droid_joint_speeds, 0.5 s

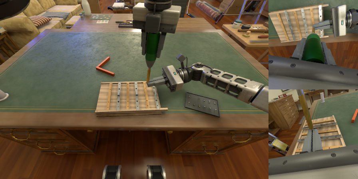R joints 55 43 -74 79 -27 64 -100, 446 -68 105, -17 97 -16, 99 17 -1, 2. L joints 110 1 -93 72 -70 94 53, 442 -56 258, 0 0 -100, -31 -95 0, 38. Torso joints 347. Base. Head 0 50. Camera 117 0 456, 64 0 -77, 0 -100 0

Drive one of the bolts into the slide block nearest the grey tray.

[0.00, 0.00, 0.00, 0.00, 0.00, 0.00, 0.00, 1.00, 0.05, 0.05, 0.04, 0.10, 0.04, 0.03, 0.07, 1.00, 0.000, 0.000, 0.000, 0.000, 0.00, 0.00]
